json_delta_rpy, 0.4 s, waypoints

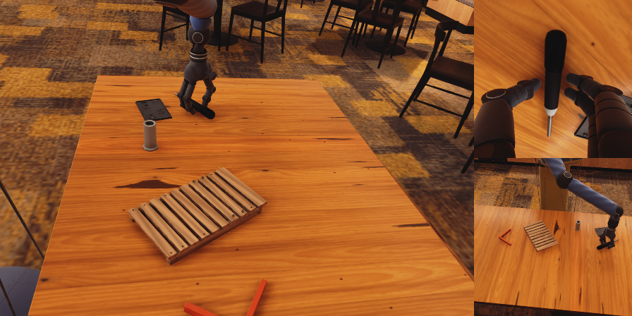R 841 171 22, 0 -3 -100, -97 -24 0, 46, tips 0 -35 177, 15 33 178, -15 33 178. Base. Camera 274 -962 708, 46 67 -58, 86 -50 10

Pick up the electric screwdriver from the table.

{"arm": {"position": {"x": -0.1, "y": 1.7, "z": -2.6}, "rotation": {"roll": 0.0, "pitch": -0.1, "yaw": -0.2}, "grip": 0.26, "thumb": {"thumb_x": 0.0, "thumb_y": 4.3, "thumb_z": -0.2}, "index": {"index_x": 0.0, "index_y": -4.0, "index_z": 0.0}, "middle": {"middle_x": 0.0, "middle_y": -3.9, "middle_z": -0.1}}}
